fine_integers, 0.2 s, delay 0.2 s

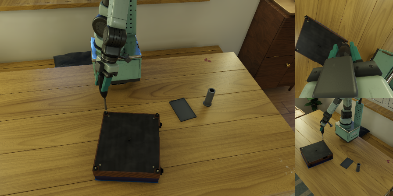R 331 -92 278, 18 -32 -93, -87 -49 0, 38. Camera 1063 -76 973, -66 17 -73, 20 98 5
33144,-9239,27758,25106,-14785,4781,3805

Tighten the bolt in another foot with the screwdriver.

33403,-9170,27069,25112,-14776,4786,0
